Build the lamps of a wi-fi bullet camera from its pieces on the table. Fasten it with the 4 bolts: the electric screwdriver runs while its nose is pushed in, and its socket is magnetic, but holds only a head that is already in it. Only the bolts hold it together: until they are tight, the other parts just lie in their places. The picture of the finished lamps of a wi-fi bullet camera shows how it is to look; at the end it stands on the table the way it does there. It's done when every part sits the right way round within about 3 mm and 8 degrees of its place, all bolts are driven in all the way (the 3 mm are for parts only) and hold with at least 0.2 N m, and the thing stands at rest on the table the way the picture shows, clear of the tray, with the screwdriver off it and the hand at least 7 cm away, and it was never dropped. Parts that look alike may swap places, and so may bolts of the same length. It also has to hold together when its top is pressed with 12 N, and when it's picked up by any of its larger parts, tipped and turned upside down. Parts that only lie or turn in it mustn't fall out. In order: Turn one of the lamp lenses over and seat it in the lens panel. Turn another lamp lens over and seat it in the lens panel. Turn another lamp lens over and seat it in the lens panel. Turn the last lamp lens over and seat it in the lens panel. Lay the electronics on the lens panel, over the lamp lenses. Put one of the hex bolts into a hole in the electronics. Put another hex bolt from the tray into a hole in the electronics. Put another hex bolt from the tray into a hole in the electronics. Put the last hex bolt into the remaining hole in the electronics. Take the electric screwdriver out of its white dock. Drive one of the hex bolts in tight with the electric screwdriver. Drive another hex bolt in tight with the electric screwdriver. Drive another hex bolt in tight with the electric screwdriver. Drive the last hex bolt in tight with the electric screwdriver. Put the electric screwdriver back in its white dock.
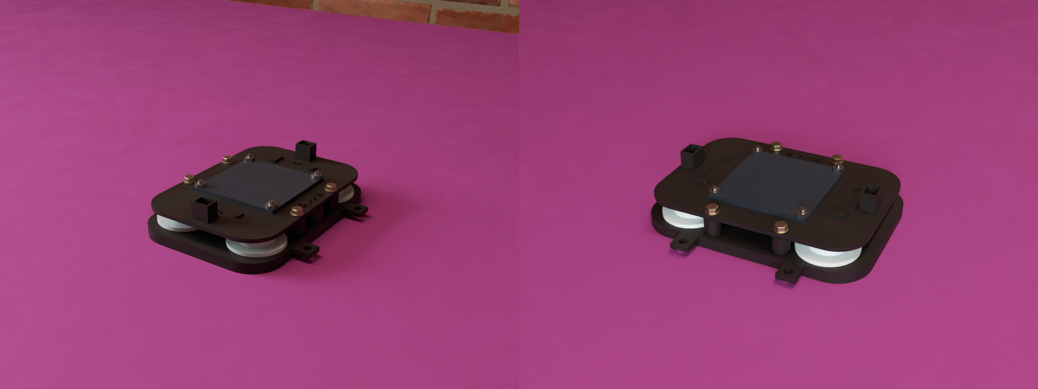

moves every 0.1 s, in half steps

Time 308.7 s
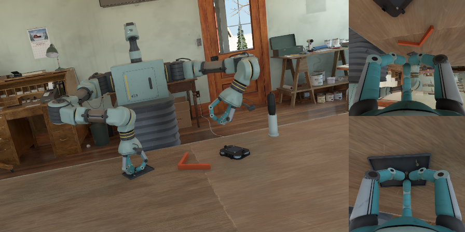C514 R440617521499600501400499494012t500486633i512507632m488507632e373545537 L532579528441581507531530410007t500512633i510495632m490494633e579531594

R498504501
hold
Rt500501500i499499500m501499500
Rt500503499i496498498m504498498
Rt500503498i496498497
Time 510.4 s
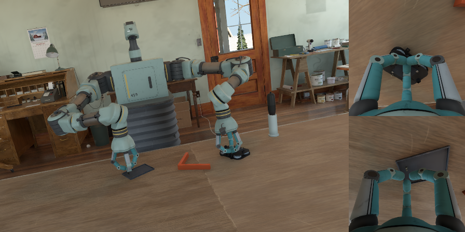C514 R436612516500600501599500484012t500486632i512507633m488507633e369557541 L542612523509599491403506477000t500508633i507496634m493496634e574534586

L498500501i496503497
L498502501
L498504501
hold
hold
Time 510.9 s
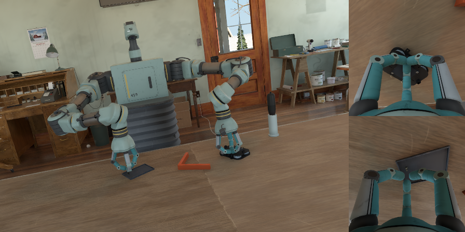C514 R435612516500600501599500484012t500486632i512507633m488507633e369557541 L542612523509599491403506477000t500507633i507496634m493496633e574535586

hold
hold
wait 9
Lt500498499i497502498m503502498
Lt500499500i499501500m501500500
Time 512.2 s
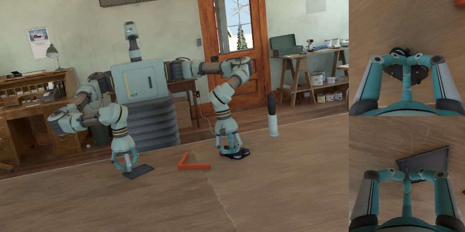C514 R435612516500600501599500484012t500486632i512507633m488507633e369557541 L542612523509599491403506477000t500508633i507496634m494496633e574535586

Lt500501500i501500500m499500500
Lt500503500i502499500m498499500
Lt500504500i504498500m496498500
Lt500505500i505497500m495497500
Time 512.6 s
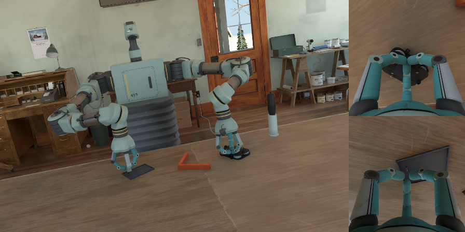C514 R436612516500600501599500484012t500486632i512507633m488507633e369557541 L542613523509599491403506477005t500511633i510495634m491495633e574535586

Lt500504499i504497499
Lm497498499
Li501499499
hold
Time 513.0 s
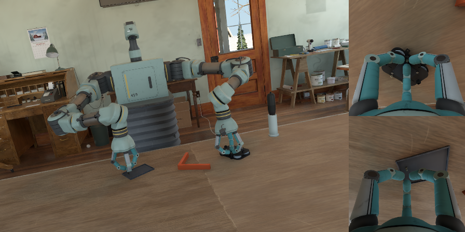C514 R436612516500600501599500484012t500486632i512507633m488507633e369557541 L542613523509599491403506477012t500514632i513493633m488493633e574535586

hold
hold
hold
hold
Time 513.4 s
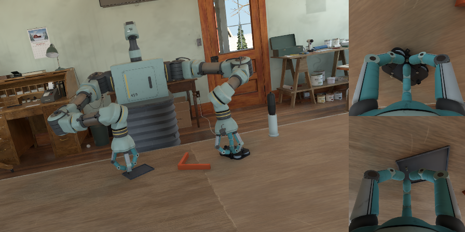C514 R436612516500600501599500484012t500486632i512507633m488507633e369557541 L542613523509599491403506477012t500514632i513493633m488493632e574535586

hold
hold
hold
hold
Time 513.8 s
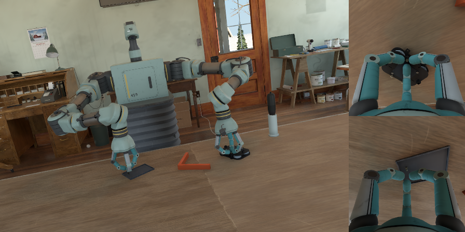C514 R435612516500600501599500484012t500486632i512507633m488507633e369557541 L542613523509599491403506477012t500514632i513493633m488493632e574535586

hold
hold
hold
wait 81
R496504508
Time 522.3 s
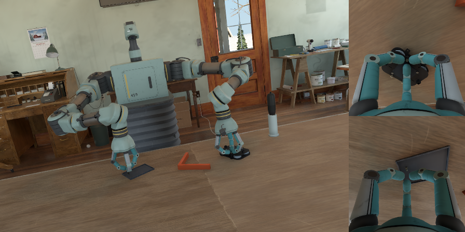C514 R436612516500600501599500484012t500486632i512507633m488507633e369557541 L542613523509599491403506477012t500514632i513493633m488493632e574535586

R494512515
R491518517
R491518515
R493518511
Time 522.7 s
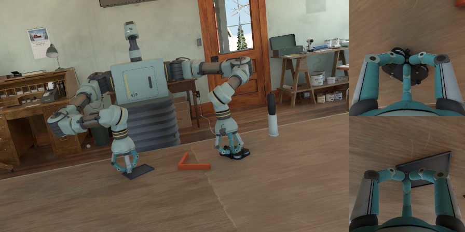C514 R435615518500600501599500484012t500486632i512507633m488507633e368559542 L542613523509599491403506477012t500514632i513493633m488493632e574535586

R495516507
R497514505
R497506502
hold
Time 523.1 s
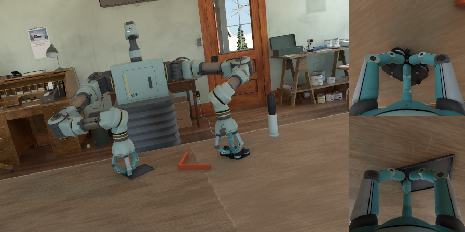C514 R434617518500600501599500484012t500486632i512507633m488507633e368561542 L542613523509599491403506477012t500514632i513493633m488493632e574535586

R498498501t500502501i497498500m502499500
Rt500501500i498498499m502499499
Rt500502499i497498498m503498498
Rt500502499i497498498m503498498
hold
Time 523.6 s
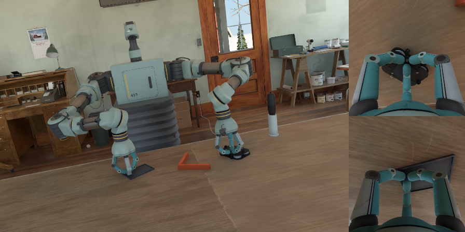C514 R434617518500600501599500484007t500487632i510505632m491506631e368561542 L542613523509599491403506477012t500514632i513493633m488493632e574535586

hold
Rt500501500
Ri499500500
Rm501499500
R502498503t500500501i502501502m499501502
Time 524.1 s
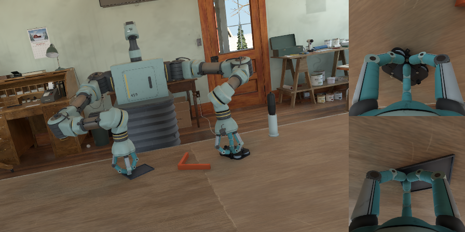C514 R434617518500600501599500484003t500489632i507504631m492504631e368561542 L542613523509599491403506477012t500514632i513493633m488493632e574535586

R508498504
R512498506
R513498507t500498500i503502500m497502500
Rt500497500i503502500m496502500
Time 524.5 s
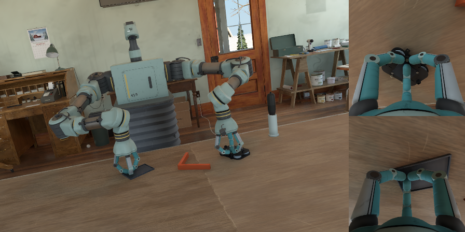C514 R436617519500600501599500484007t500488632i510506633m490506632e369561542 L542613523509599491403506477012t500514632i513493633m488493632e574535586

R505498503497500500500
hold
R500498503
R500498503500500500500
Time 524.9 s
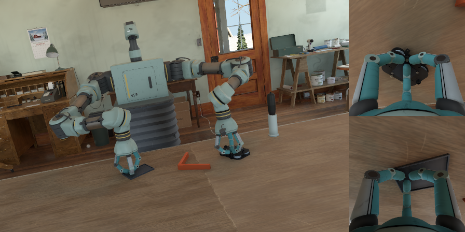C514 R437617519500600500599500484012t500486633i512507633m488507632e370561542 L542613523509599491403506477012t500514632i513493633m488493632e574535586

hold
R497488500
R498476497
R498468491
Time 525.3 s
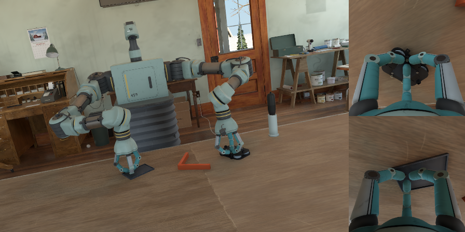C514 R437615519500600500599500484012t500486633i512507633m488507632e370560542 L542613523509599491403506477012t500514632i513493633m488493632e574535586

R500468487
R499476488
hold
hold
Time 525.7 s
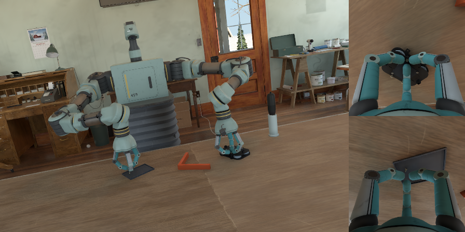C514 R437612517500600500599500484012t500486633i512507633m488507632e370558541 L542613523509599491403506477012t500514632i513493633m488493632e574535586

hold
hold
R498498501
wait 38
R498502501 L498490501501498502500
R497514500 L501474502501490504500
R496524498500498500500 L500458503500480510500
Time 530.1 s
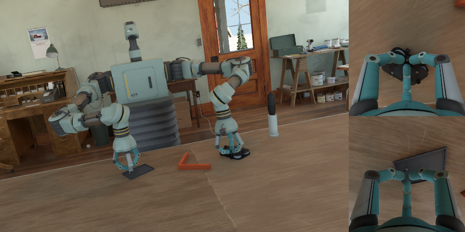C514 R437612517500600500599500484012t500486633i512507633m488507632e370558541 L542612523508599491403506476012t500514632i513493633m488493632e574534586

R496526498 L498444504502466516500
R497522500 L494442505504456522500
R498518501 L491446505507446525500
R497514502 L491452505509438528500
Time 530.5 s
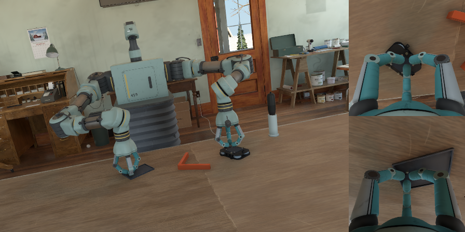C514 R436617516500600500599500484012t500486633i512507633m488507632e370560541 L542604523500600494410497457012t500514632i513493633m488493632e576532588

R498510501 L488456507511434530500
L489458509513434530500
L487460510515434529500
L486460508518434529500
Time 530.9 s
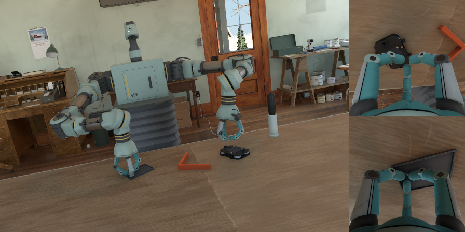C514 R437618516500600500599500484012t500487632i512507632m488507632e370561542 L540598525486599498432488428012t500514632i513493633m488493632e577532590

Rt500499501 L485462507519434528500
L485462507522434528500
L487460505524436527500
L488460507527436527500
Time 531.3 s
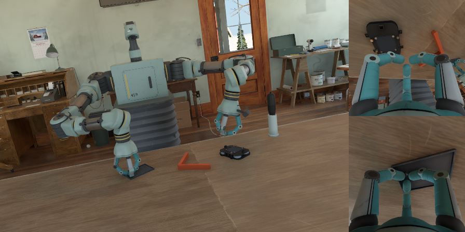C514 R437618516500600500599501484012t500487632i512506632m488507632e371561542 L538592526471596501463490408012t500514632i513493633m488493632e578533592

L488460507528438526500
Ri501501501 L488462507533438525500
Rt500498502 L487462505535440526500
L487462505537442524500
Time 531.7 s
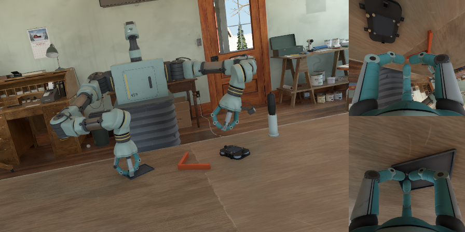C514 R437618516499600500599501484012t500486632i512507632m488507632e371561542 L536587526459591504492500400012t500514632i513493633m488493632e579534593

L485462507538442523500
Ri501501501 L488464507537446522500
L491468507532454518500
L492476506524466514500
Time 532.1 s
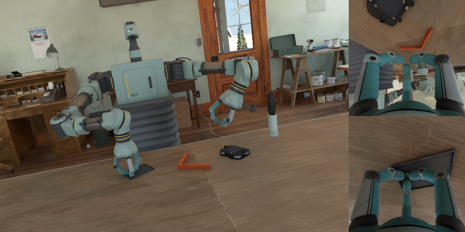C514 R437618516499600500599501484012t500486632i512507633m488507632e371561542 L534581527445583507523523406012t500514632i513493633m488493632e579534593

L494484505
hold
hold
hold
